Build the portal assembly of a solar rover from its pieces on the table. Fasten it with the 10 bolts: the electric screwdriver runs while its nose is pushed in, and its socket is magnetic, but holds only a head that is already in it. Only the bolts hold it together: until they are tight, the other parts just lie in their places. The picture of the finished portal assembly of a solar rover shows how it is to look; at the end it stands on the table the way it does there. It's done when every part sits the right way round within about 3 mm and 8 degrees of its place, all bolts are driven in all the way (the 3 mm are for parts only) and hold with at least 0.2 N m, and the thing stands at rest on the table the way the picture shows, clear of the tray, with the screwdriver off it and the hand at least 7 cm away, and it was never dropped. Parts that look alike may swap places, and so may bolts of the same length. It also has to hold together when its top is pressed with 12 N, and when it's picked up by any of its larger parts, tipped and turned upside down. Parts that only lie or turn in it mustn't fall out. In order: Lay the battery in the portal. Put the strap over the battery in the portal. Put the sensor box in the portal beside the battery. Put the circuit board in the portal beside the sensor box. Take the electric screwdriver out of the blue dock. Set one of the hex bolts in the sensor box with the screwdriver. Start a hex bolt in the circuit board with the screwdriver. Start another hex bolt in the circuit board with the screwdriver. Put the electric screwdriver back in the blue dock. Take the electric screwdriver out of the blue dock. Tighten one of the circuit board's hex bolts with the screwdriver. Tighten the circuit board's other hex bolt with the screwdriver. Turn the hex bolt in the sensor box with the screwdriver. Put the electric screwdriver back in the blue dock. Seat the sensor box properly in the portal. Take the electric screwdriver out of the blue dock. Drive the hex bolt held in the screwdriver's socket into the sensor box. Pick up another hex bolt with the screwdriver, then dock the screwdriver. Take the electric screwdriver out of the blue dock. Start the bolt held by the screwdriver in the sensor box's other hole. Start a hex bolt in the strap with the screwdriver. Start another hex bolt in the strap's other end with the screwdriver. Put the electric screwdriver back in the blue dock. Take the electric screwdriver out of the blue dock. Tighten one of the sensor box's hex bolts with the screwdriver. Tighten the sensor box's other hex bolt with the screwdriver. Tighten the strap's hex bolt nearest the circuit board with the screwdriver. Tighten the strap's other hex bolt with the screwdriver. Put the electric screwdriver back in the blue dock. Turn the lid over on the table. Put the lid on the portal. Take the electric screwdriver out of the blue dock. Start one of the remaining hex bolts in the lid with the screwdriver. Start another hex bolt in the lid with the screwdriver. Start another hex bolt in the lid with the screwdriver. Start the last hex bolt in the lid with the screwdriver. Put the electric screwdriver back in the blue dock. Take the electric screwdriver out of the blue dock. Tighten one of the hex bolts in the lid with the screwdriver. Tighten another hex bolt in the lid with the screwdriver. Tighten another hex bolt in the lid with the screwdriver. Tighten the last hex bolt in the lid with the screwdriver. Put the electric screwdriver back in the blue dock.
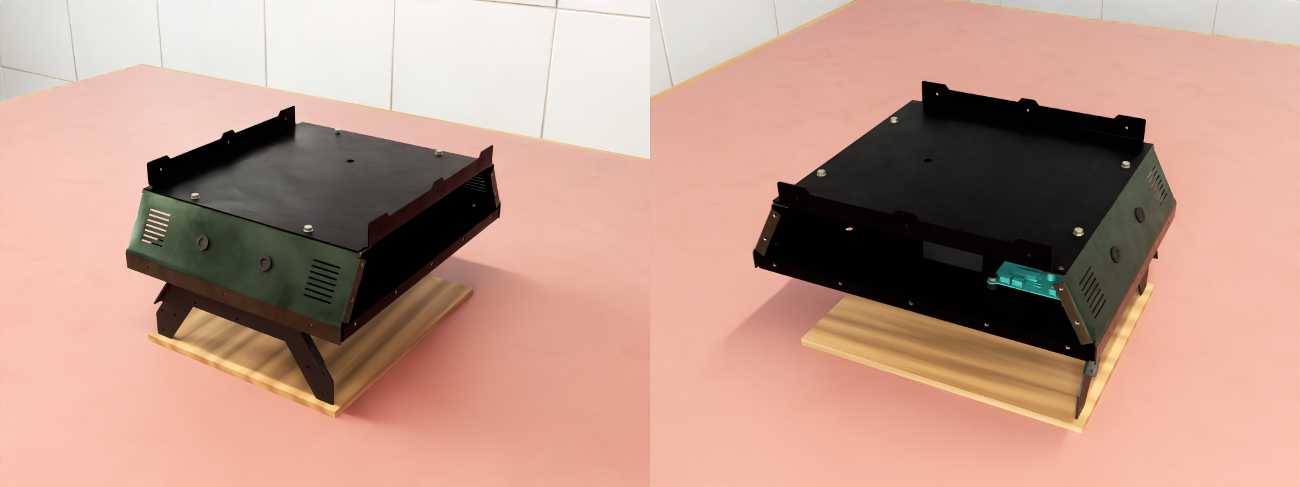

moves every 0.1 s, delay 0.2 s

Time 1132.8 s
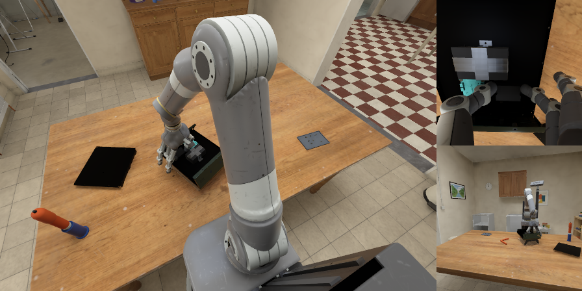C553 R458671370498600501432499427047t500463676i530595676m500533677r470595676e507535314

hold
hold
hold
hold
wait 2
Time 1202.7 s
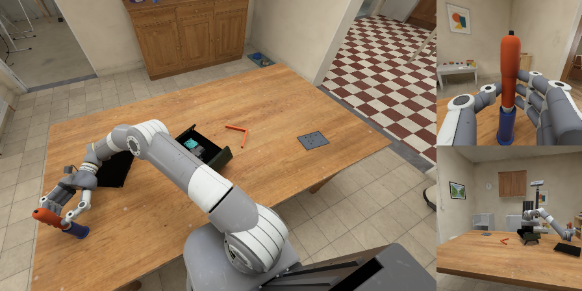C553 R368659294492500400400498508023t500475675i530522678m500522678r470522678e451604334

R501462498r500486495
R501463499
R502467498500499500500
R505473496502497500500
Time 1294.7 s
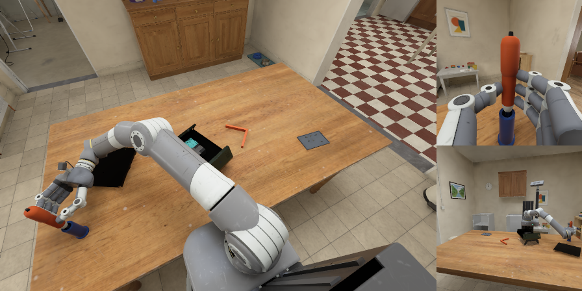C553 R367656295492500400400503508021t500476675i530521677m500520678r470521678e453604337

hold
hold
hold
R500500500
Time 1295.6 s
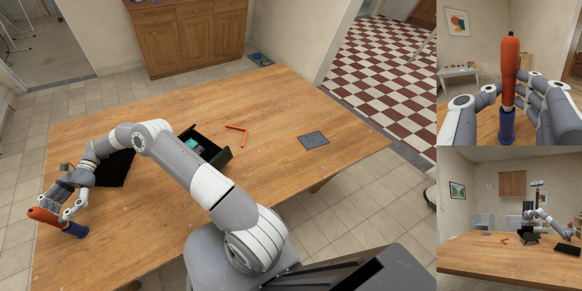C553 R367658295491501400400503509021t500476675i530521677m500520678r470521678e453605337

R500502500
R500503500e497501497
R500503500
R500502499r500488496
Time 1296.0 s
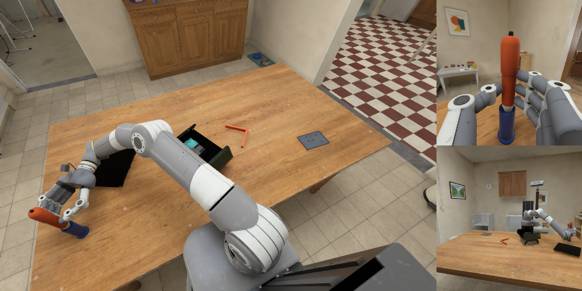C553 R367659295491501400400503509021t500476675i530521677m500520678r470521678e453607337

hold
hold
R500499500
hold
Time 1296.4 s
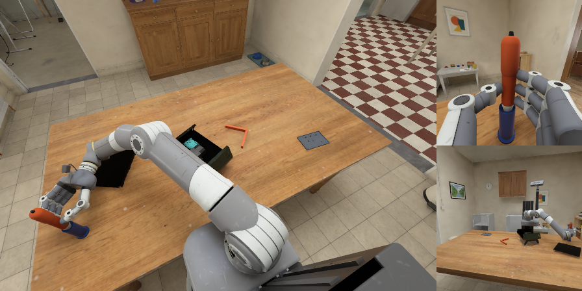C553 R367660295491500400400503509021t500476675i530521677m500520678r470520678e452607336

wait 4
R500500500t500518493i500491497m500490496r500490497
Rt500507498i500497499m500496499r500496499
Rt500499500i500501500m500501500r500501500
Rt500498500i500502500m500502500r500502500
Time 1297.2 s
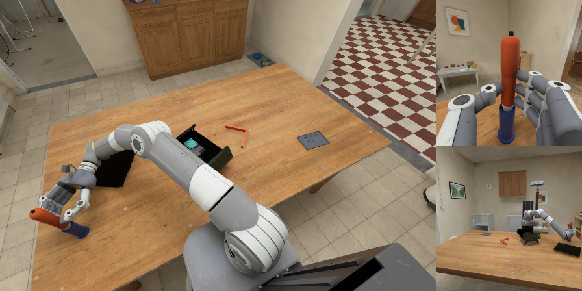C553 R367660295491500400400503509021t500476675i530521677m500520678r470520678e452607336

Rt500497500i500503500m500503500r500503500
Rt500496500i500504500m500504500r500504500
Rt500488500i500511500m500512500r500512500
Rt500486500i500515500m500515500r500515500
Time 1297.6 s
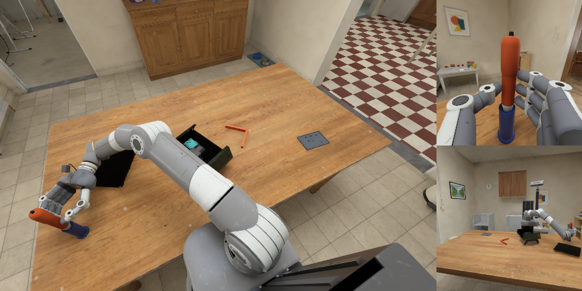C553 R367660295491500400400503509027t500473676i530523678m500523678r470523678e452607336

Rt500490500
Rm500507500r500507500
Rt500498500
hold
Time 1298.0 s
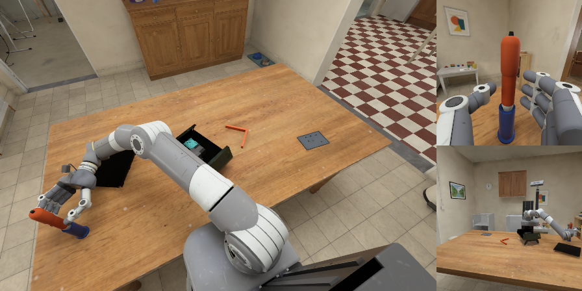C553 R367660295491500400400503509053t500461676i530537678m500537678r470537678e452607336

Rt500499500
hold
hold
hold
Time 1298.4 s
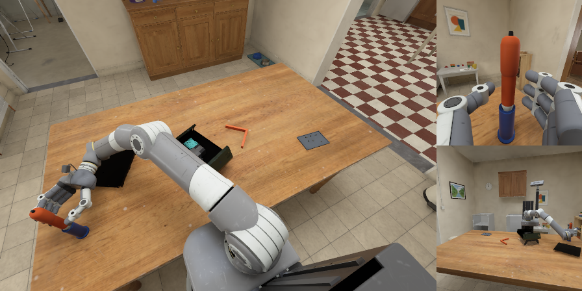C553 R367660295491500400400503509057t500459676i530539678m500539678r470539678e452607336

hold
hold
hold
hold
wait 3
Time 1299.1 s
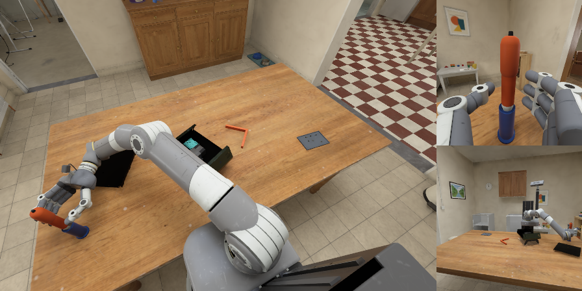C553 R367660295491500400400503509057t500459676i530539678m500539678r470539678e452607336

hold
hold
hold
hold
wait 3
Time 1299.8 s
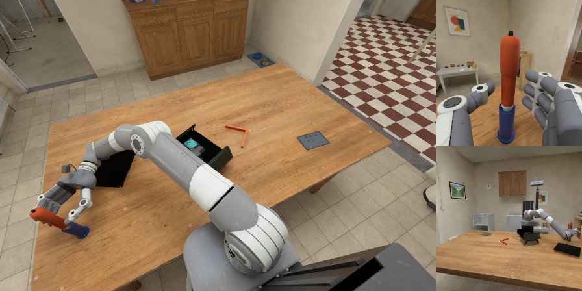C553 R367660295491500400400503509057t500459676i530539678m500539678r470539678e452607336

hold
hold
hold
hold
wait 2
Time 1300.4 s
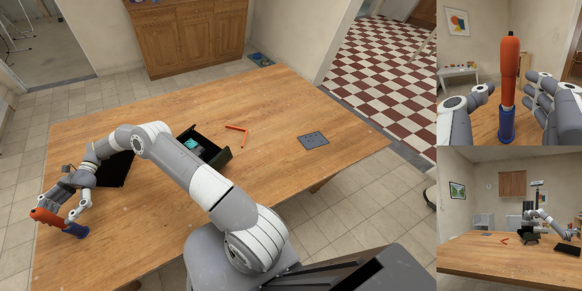C553 R367660295491500400400503509057t500459676i530539678m500539678r470539678e452607336

hold
hold
hold
hold
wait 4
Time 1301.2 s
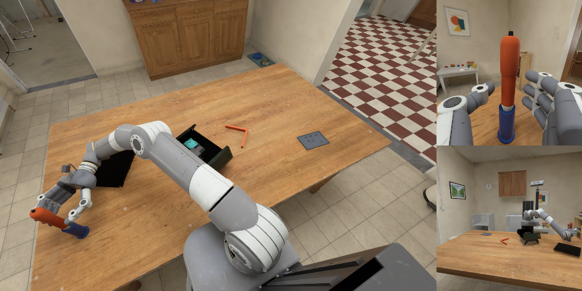C553 R367660295491500400400503509057t500459676i530539678m500539678r470539678e452607336

hold
hold
hold
hold
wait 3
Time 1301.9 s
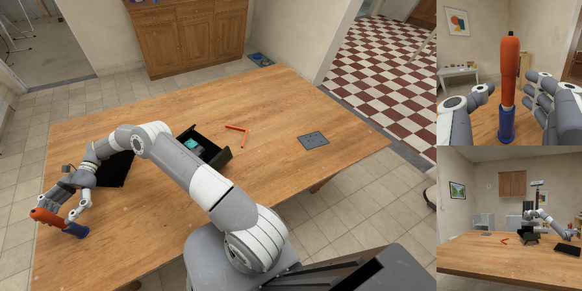C553 R367660295491500400400503509057t500459676i530539678m500539678r470539678e452607336

hold
hold
hold
hold
hold
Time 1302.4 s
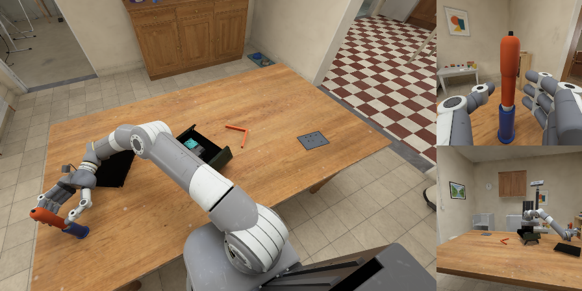C553 R367660295491500400400503509057t500459676i530539678m500539678r470539678e452607336

hold
hold
hold
hold
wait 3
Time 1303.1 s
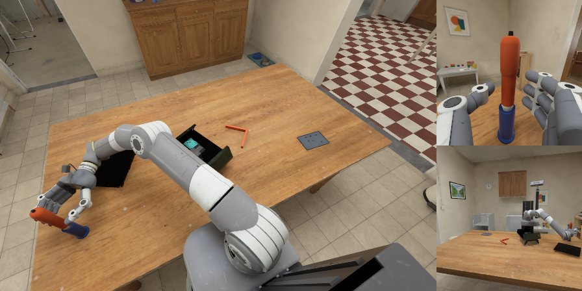C553 R367660295491500400400503509057t500459676i530539678m500539678r470539678e452607336

hold
hold
hold
hold
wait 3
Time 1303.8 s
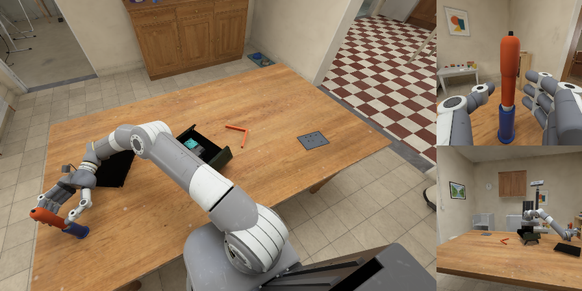C553 R367660295491500400400503509057t500459676i530539678m500539678r470539678e452607336

hold
hold
hold
hold
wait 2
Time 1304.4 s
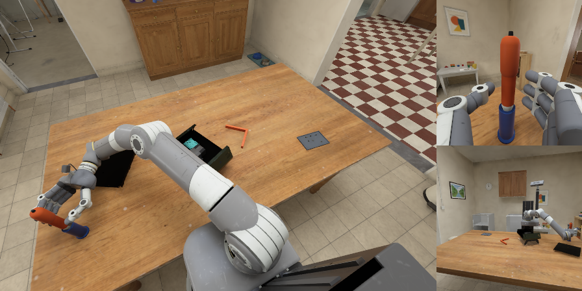C553 R367660295491500400400503509057t500459676i530539678m500539678r470539678e452607336

Rt500501500i500499500m500499500r500499500
R501500499499500501500
R502500497
R502501498499500501500
hold
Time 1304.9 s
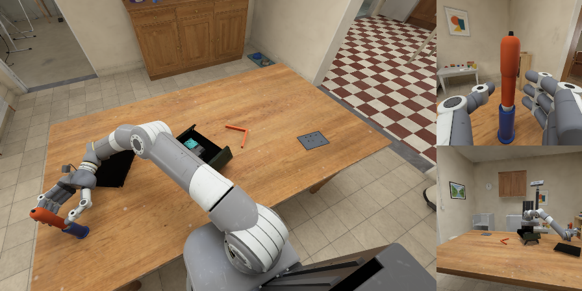C553 R367660295491500400400502509057t500459676i530539678m500539678r470539678e452607336

hold
hold
hold
hold
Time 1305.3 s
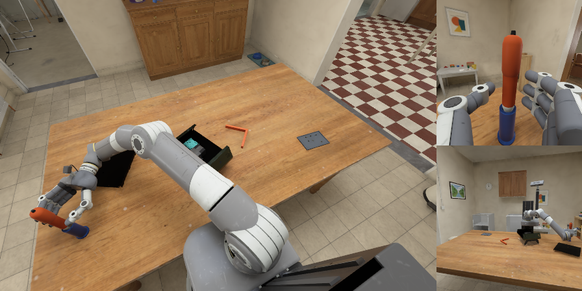C553 R367660295491499400400502509056t500459676i530539678m500539678r470539678e452607337

hold
hold
hold
R500499499
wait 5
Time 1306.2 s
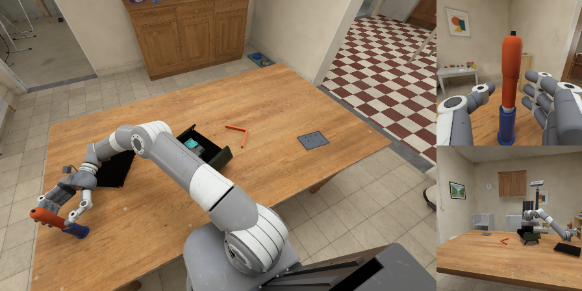C553 R367660294491499400400502509056t500459676i530539678m500539678r470539678e452607337

hold
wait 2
Rt500505500i500495500m500494500r500494500
hold
Rt500505500m500494500r500494500
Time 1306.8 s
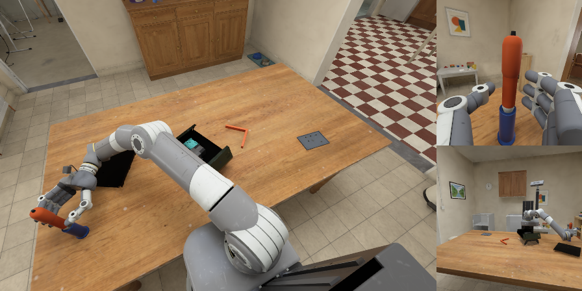C553 R367660294491499400400502509056t500460676i530538678m500538678r470538678e452607337

Rt500505500i500496500m500494500r500494500
Rt500505500i500496500m500494500r500494500
Rt500505500i500496500m500494500r500494500
Rt500505500i500496500m500494500r500494500
